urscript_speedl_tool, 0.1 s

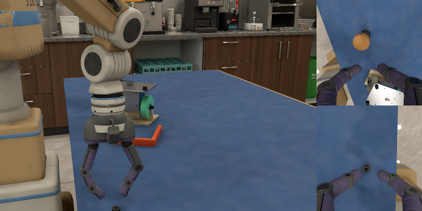R -88 326 572, 2 99 -11, -98 -1 -19, 26, tips 0 -21 146, 0 21 146. L -195 108 1387, 1 100 0, 99 -1 10, 26, tips 0 22 146, 0 -21 147. Base. Camera 1139, 0 27 96, 100 0 0

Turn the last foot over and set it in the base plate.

speedl(in_tool([-0.022, -0.006, 0.035, -0.05, 1.23, 0.01]), a=5) # right
rq_move(202) # right
set_thumb([0.000, 0.000, 0.000]) # right
set_index([0.000, 0.000, 0.000]) # right
speedl(in_tool([0.003, 0.005, 0.003, 0.00, 0.00, 0.00]), a=5) # left
rq_move(201) # left
set_thumb([0.000, 0.000, 0.000]) # left
set_index([0.000, 0.000, 0.000]) # left
set_base([0.000, 0.000, 0.00])
